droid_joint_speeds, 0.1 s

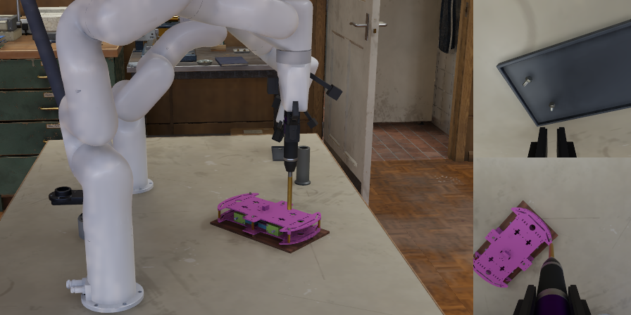R joints 21 -7 5 114 0 74 28, 452 -133 294, -1 -1 -100, -3 -100 1, 31. L joints -10 44 -25 86 1 65 -54, 538 653 60, -31 14 -94, -41 -91 0, 9. Camera 208 -1636 709, 8 95 -30, 100 -8 0

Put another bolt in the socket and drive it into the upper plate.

[0.00, 0.00, 0.00, 0.00, 0.00, 0.00, 0.00, 0.79, -0.01, 0.05, 0.02, 0.04, 0.00, -0.10, -0.02, 0.89]
